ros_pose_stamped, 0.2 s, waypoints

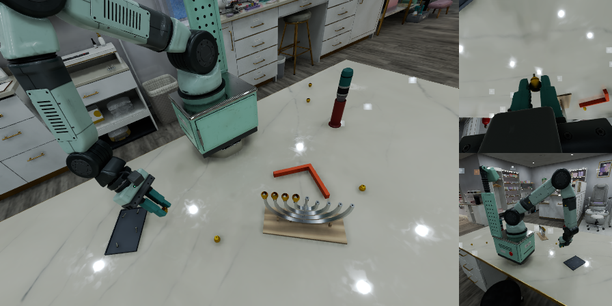R 229 -314 845, 37 35 -86, -69 72 0, 17. Camera 637 -253 1330, -67 29 -68, 51 84 -15
pose: {position: {x: 0.2295, y: -0.3143, z: 0.8449}, orientation: {x: -0.358, y: 0.895, z: 0.099, w: 0.249}}
gripper: {position: 0.0174}

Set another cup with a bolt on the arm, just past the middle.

pose: {position: {x: 0.2505, y: -0.2876, z: 0.8630}, orientation: {x: -0.469, y: 0.842, z: 0.130, w: 0.234}}
gripper: {position: 0.0142}
